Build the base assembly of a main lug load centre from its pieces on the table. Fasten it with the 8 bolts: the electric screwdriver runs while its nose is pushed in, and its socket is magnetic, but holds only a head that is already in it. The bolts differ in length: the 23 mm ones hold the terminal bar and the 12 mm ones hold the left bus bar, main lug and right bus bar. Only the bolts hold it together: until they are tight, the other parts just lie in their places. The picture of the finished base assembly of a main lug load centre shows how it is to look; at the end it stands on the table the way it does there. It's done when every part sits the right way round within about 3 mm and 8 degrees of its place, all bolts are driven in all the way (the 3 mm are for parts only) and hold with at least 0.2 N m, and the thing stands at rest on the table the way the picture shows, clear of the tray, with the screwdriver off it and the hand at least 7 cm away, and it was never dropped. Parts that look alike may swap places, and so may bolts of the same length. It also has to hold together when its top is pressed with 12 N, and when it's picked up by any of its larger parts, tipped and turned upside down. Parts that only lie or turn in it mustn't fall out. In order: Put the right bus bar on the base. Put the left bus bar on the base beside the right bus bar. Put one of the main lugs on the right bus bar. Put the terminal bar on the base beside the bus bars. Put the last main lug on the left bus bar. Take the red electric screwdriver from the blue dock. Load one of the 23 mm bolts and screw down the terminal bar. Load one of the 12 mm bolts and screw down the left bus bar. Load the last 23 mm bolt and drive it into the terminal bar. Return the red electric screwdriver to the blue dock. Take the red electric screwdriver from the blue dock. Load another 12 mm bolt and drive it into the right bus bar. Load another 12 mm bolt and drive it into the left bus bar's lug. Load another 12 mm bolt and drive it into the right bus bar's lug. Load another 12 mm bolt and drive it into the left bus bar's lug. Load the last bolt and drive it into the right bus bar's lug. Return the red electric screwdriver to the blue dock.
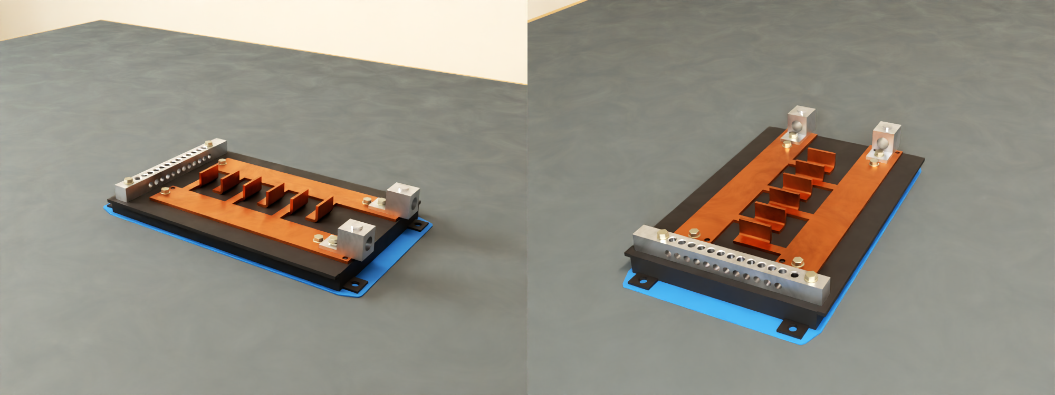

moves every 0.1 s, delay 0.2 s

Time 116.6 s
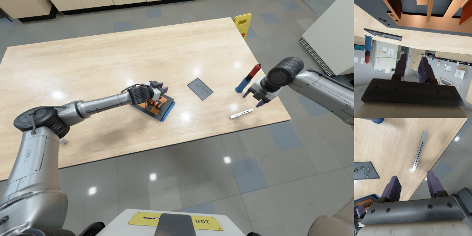C570 R590624321497600499572501431062e634566255 L481638350560551562428498570030e386595281

hold
hold
hold
R500500500500500500466
R500504499500502500500
R499509498500505500500
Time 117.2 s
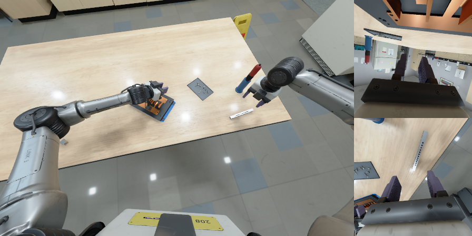C570 R590624321497600499572501431062e635566255 L481638350559551562428498570030e386595280

R499518495500509500500
R498525493500512500500
R498532492500516500500
R496536492500518500500
R496535492500518500500
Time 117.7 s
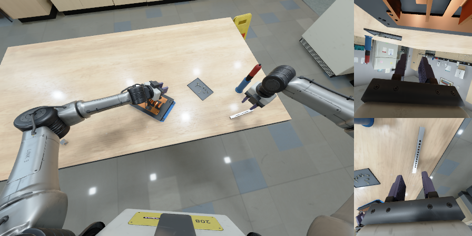C570 R589632318497600499561501421035e635569254 L481638350559551562428498570030e386595280

R496530493500515500500
R497521495500511500500e498506502
R498514497500507500500
R499506499500504500500
hold
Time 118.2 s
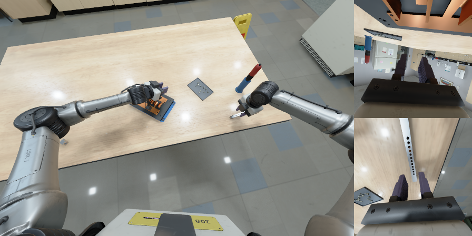C570 R587647315497600500538501408028e634576255 L481638350559551562428498570030e386595281

R500500500
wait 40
R500503500
R500506500
R500509500
R501511501
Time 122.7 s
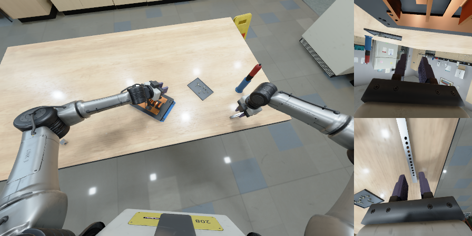C570 R587649314497600500535501406028e634576255 L481638350559551562428498570030e386595281

R501514501
R500516501
R500515500
R500512500
R500508500
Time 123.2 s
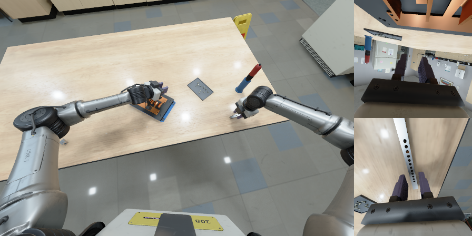C570 R587655315497600500535501406028e633579256 L481638350559551562428498570030e386595280

R500505500
hold
R500501500
R500500500500500500472
hold
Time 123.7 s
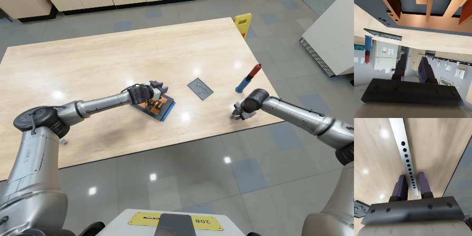C570 R587660315497600500535501406028e632581256 L481638350559551562428498570030e386595281

R500500501
hold
hold
hold
hold
hold
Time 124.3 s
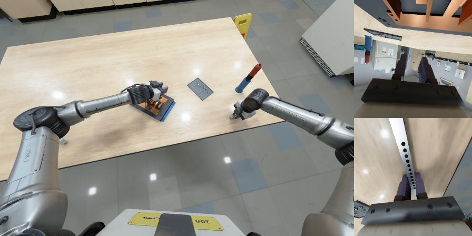C570 R587660315497600500535501406014e632581256 L481638350559551562428498570030e386595281

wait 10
R500499500
R500496499
R500491499
R499484500501499500500
R495479500501498501500
R487476499502494504500
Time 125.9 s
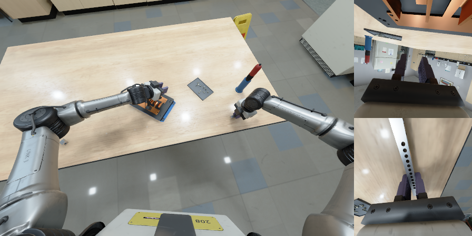C570 R587658315497600500535501406014e632581256 L481638350559551562428498570030e386595281

R477476499504489506500e502490500 L500499499500500500503
R465478499506483509500 L501495496498500499500
R455481498509479511500 L503490491495499497500
R450483497511477511500 L505483485492499495500
R449483495512476511500 L508478479489498493496
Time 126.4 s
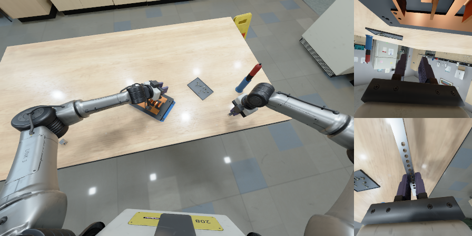C570 R575645314486599506553512416014e633576255 L482636349560551562428500570030e386594281

R447481495514476511500e494500508 L510471474486498491500
R447481495516477511500 L511467469483498490500
R446481496517477510500 L511465467482497490500
R447481496518478509500 L512466466482497491500
R447481496519478508500e486504516 L512465465482497492500
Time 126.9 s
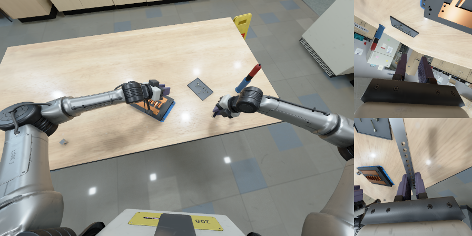C570 R550637313464592518575540448014e631577259 L486624337565555552428524565028e382587280

R448481496520479507500 L512466466482497492500
R449481496521480507500 L513473472484497493500
R451481496521482507500 L514481479487498495500
R457482497520485505500e482507516 L515491487491499497500
R464484498518488504500 L514497494494499498500
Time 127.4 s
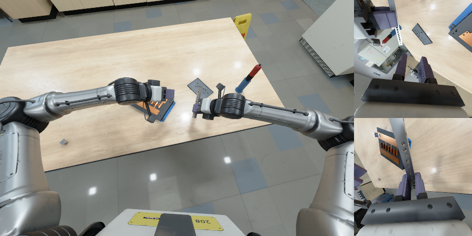C570 R518626312440574530579562503014e623581268 L493606319571559537430555546028e381580281

R475489499513491503500 L510502500
R484494499508495502500 L506504502
hold
R498500500 L501501500
R501500501500500500500
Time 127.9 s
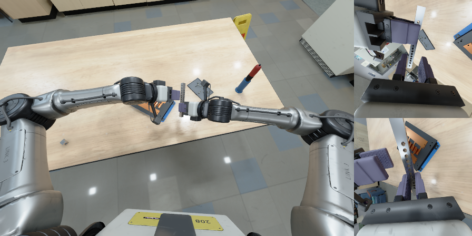C570 R503620311431562536572562532014e615585274 L498605317572560533431560541028e385581284

hold
R500500500
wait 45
L502501501
L504503501
L507505501
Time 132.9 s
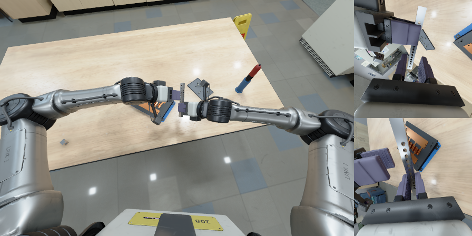C570 R503620311431562536572562532014e614585274 L498606317572560534431560541028e385581284

L509507502499499500500
L511509504
L511509505
L509507504
L506505502
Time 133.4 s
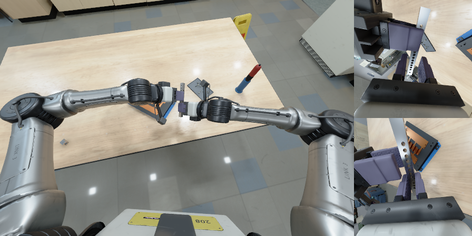C570 R503620311431562536572562532014e614585274 L502609318572561534431560540028e389583286

L503503501
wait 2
L500500500500500500472
hold
L501500500
hold
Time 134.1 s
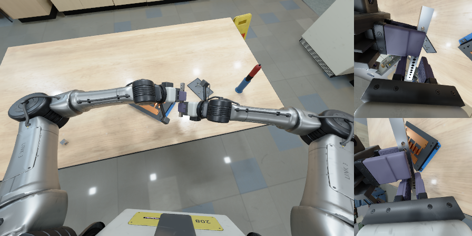C570 R503620311431562536572562532014e614585274 L505611320572561534431560540028e392585287

hold
hold
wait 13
R500500500500500500515
R500500500500500500513
hold
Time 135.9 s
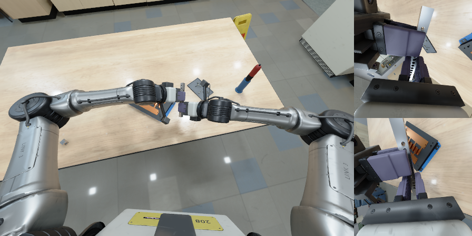C570 R503620311431562536572562532014e614585274 L505611320572561534431560540014e392585287

hold
hold
hold
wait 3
R502499500
R504497499
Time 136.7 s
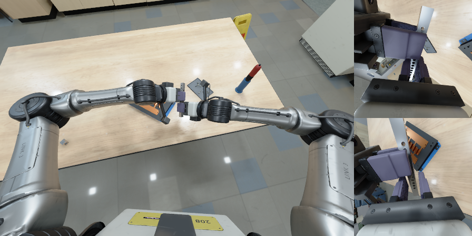C570 R503620311431562536572562532027e614585274 L505611320572561534431560540014e392585287

R508493496
R513490493500499499500 L500501501
R521490492499499495500 L497504502499501503500
R529493492497499490500e517472491 L494508503498501507500
R535499494494497484500 L490515505497502513500
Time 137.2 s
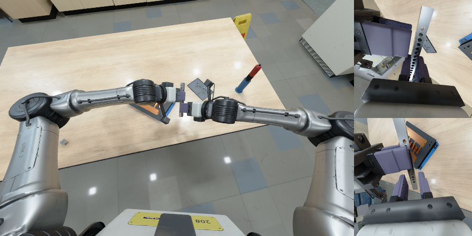C570 R508617309431563536573561532027e618583272 L505611320572561533431560540014e392585287

R539505495492495480500 L486522507496504518500
R544509497491494476500 L480528510495505523500
R548512498489494473500 L476533511493506527500
R548512498488493472500 L476534510492507529500
R547512498487493473500e498481502 L477533510491507529500
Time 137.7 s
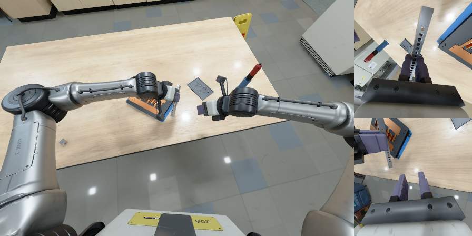C570 R529617306455586523587537532027e625567267 L498621323552582524418539541014e394579290

R542511498488493476500 L479532509491506526500
R535508498490494480500 L481531509492506523500
R525507497493496485500 L485531506493505518500
R516504498495497490500 L489526503495503513500
R508502499 L494523501498502507500
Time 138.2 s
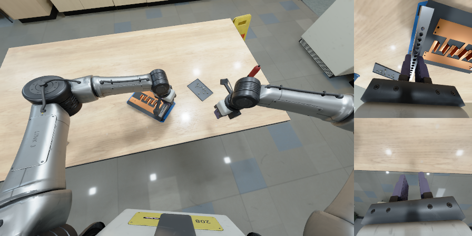C569 R549627307491600502592508538027e624565269 L487643331513599507413508548014e407580299

R503500500499500498500 L498518501500501503500
L499513500
L500508500
hold
hold
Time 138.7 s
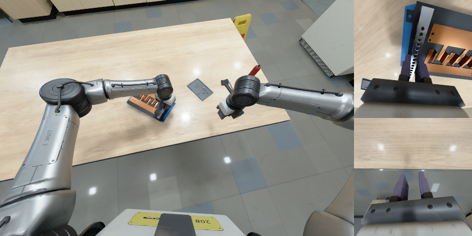C569 R554628307500600497592501540027e624564270 L484655331500600502414499551014e412584300

hold
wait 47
L500501500
L500502499
L500502499
L500502499
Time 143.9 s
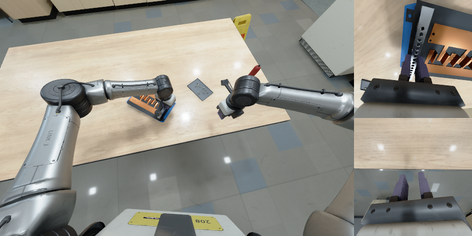C569 R554628307500600497592501540027e624564270 L484655332501600502414499551014e412585300

L500503500
hold
L500502500
L500502499
L499502499
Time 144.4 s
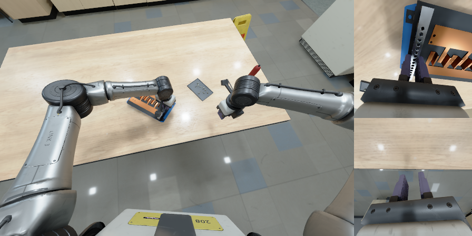C569 R554628307500600497592501540027e624564270 L484657331500600502414499551014e412585300

hold
L500500499500499500500
L501500499
L502500499500501500500
L502500500500502500500
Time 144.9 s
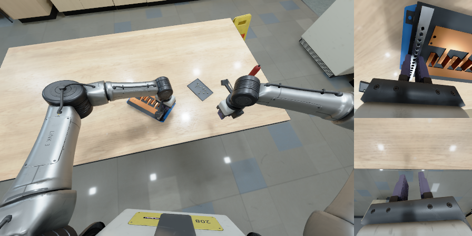C569 R554628307500600497592501540027e624564270 L484657331500600503413499550014e412586300

L501500501
L500501501
L499501501
L499501500500499500500
R500500500
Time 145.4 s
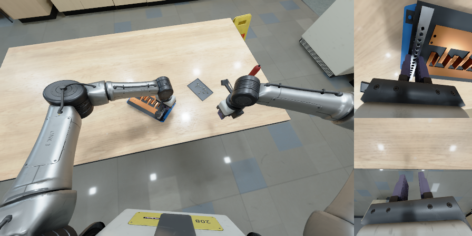C569 R554628307500600497592501540027e624564270 L484657331500600503414499552014e413586300

L500500499
hold
L500501499
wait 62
L501501499500500499514
L501501499500500499509
hold
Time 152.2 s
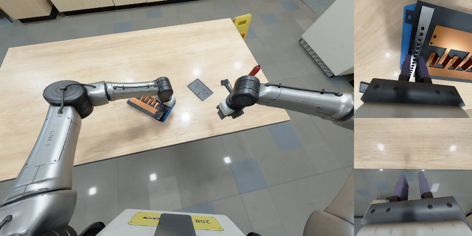C569 R554628307500600497592501540027e624564270 L484658331500600503414499551014e413586300

L500501499500500500500
L500500500
hold
hold
hold
hold
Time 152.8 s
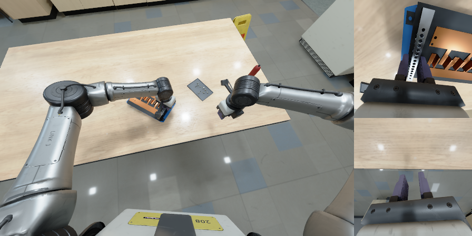C569 R554628307500600497592501540027e624564270 L484658331501600502414500551023e412586300

L500499500
L500495500
L499490500
L499485500
L499482500
L500483501
L499487501
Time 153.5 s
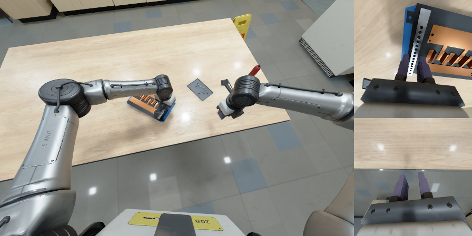C569 R553628307500600497592501540027e624564270 L484653331501600502414499551023e411584300

L499492500
L500496500
hold
hold
L500500500
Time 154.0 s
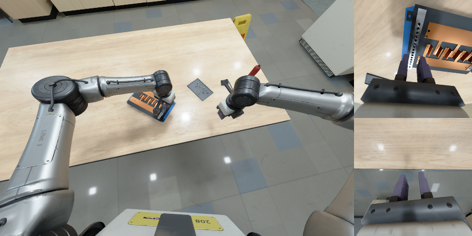C569 R553628307500600497592501540027e624564270 L484648331501600502414499551023e410581300

hold
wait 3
B502500507
B505501519
B509502534
B513503548
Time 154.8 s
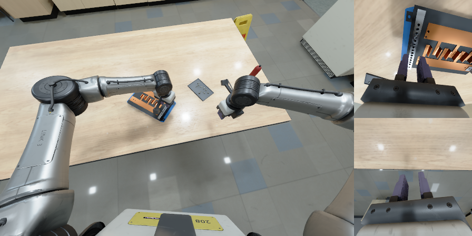C569 R553628307500600497592501540027e624564270 L483648331501600502414500551023e410581300

B516504559
B518503567
B519502573
B520501574
B520500573
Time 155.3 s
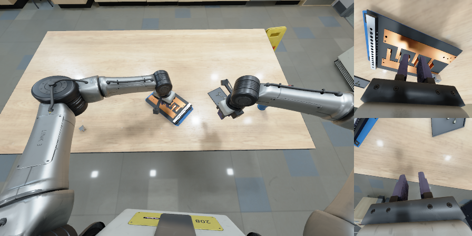C569 R556628302500600497592501540027e626564265 L486648326501600503414499551023e413581295

B518500568
B516499560
B513498549
B509498537
B505499522
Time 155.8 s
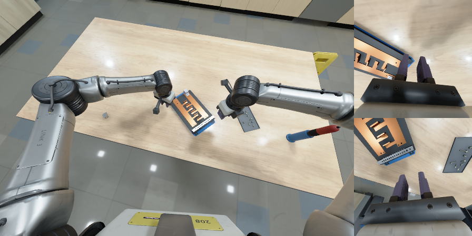C569 R554626301500600497592501540027e624562264 L484646325501600503414499551023e411579293

hold
hold
hold
hold
hold
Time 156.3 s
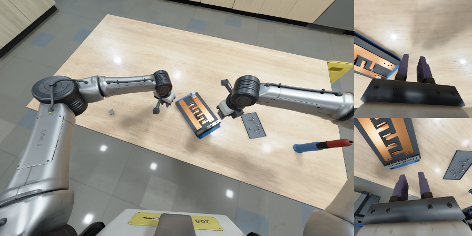C568 R555628306500600497592501539027e625563269 L486647331501600502415500552023e412580301

hold
hold
hold
hold
hold
